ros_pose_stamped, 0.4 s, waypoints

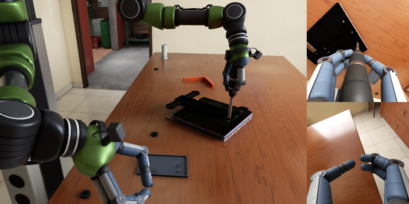R 441 -411 190, 75 -2 -66, -17 -97 -15, 10, tips 0 -14 130, 12 13 131, -12 13 131. L 621 119 178, -3 -1 -100, 35 -94 -1, 19, tips 0 19 145, 12 -19 145, -12 -15 145. Base. Camera 518 -727 511, -18 89 -42, 98 20 -2
right_pose: {position: {x: 0.4408, y: -0.4113, z: 0.1901}, orientation: {x: -0.906, y: 0.109, z: -0.408, w: 0.036}}
right_gripper: {position: 0.0096}
right_thumb: {thumb_x: 0.0000, thumb_y: -0.0139, thumb_z: 0.1296}
right_index: {index_x: 0.0115, index_y: 0.0127, index_z: 0.1307}
right_middle: {middle_x: -0.0115, middle_y: 0.0128, middle_z: 0.1309}
left_pose: {position: {x: 0.6208, y: 0.1189, z: 0.1778}, orientation: {x: -0.984, y: -0.177, z: 0.017, w: 0.000}}
left_gripper: {position: 0.0188}
left_thumb: {thumb_x: 0.0000, thumb_y: 0.0187, thumb_z: 0.1449}
left_index: {index_x: 0.0115, index_y: -0.0192, index_z: 0.1454}
left_middle: {middle_x: -0.0115, middle_y: -0.0153, middle_z: 0.1453}
base: {forward: 0.0000, left: 0.0000, turn_left: 0.000}

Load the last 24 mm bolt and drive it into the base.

right_pose: {position: {x: 0.4406, y: -0.4113, z: 0.1902}, orientation: {x: -0.906, y: 0.109, z: -0.408, w: 0.036}}
right_gripper: {position: 0.0093}
right_thumb: {thumb_x: 0.0000, thumb_y: -0.0131, thumb_z: 0.1295}
right_index: {index_x: 0.0115, index_y: 0.0128, index_z: 0.1306}
right_middle: {middle_x: -0.0115, middle_y: 0.0122, middle_z: 0.1308}
left_pose: {position: {x: 0.6206, y: 0.1194, z: 0.1724}, orientation: {x: -0.984, y: -0.177, z: 0.016, w: 0.000}}
left_gripper: {position: 0.0043}
left_thumb: {thumb_x: 0.0000, thumb_y: -0.0128, thumb_z: 0.1281}
left_index: {index_x: 0.0115, index_y: 0.0078, index_z: 0.1325}
left_middle: {middle_x: -0.0115, middle_y: 0.0037, middle_z: 0.1372}
base: {forward: 0.0000, left: 0.0002, turn_left: 0.000}
